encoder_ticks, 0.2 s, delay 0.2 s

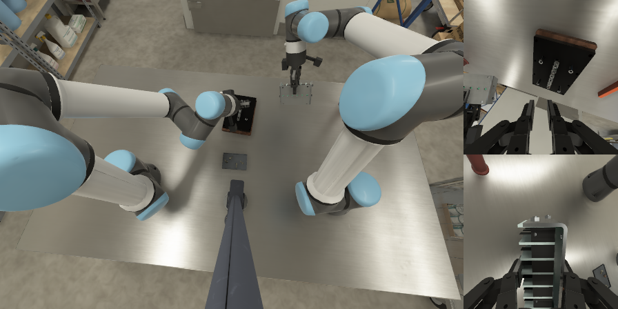R joints 14 16 94 84 100 -61, 495 -216 177, -39 -26 -88, -91 27 32, 48. L joints 42 0 137 175 101 45, 369 27 181, 58 -26 -77, -2 94 -33, 21. Camera -104 5 838, 36 4 -93, 10 -100 0
2206,2234,3120,3007,3183,1354,48,2522,2044,3604,4036,3196,2560,21

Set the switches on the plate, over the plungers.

2227,2348,2963,2782,3176,1500,39,2447,1971,3626,4057,3053,2652,27
